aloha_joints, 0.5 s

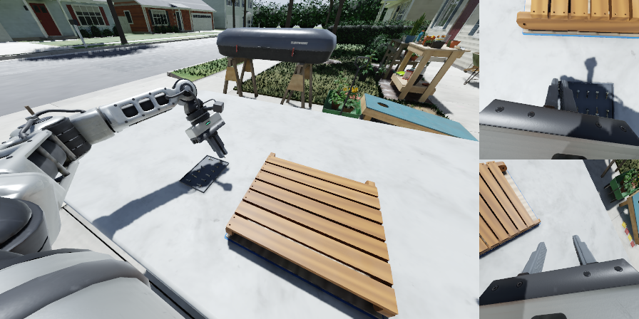R joints 103 60 -64 103 -88 89 -30, 490 -246 301, 56 26 -79, 82 -31 48, 52. L joints 65 65 -61 90 -72 83 -79, 462 289 56, 3 -52 -85, -98 14 -12, 6. Torso joints 262. Base. Head 28 40. Camera 115 40 384, 68 36 -64, 47 -88 0
[1.141, 1.138, -1.062, 1.572, -1.253, 1.447, -1.375, 0.06, 1.791, 1.040, -1.113, 1.805, -1.534, 1.552, -0.526, 0.47, 0.262, 0.000, 0.000, 0.000, 0.489, 0.700]

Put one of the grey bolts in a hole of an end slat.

[1.354, 0.941, -1.210, 1.710, -1.588, 1.549, -1.124, 0.00, 1.796, 1.036, -1.111, 1.799, -1.532, 1.557, -0.528, 0.47, 0.259, 0.000, 0.000, 0.000, 0.487, 0.700]
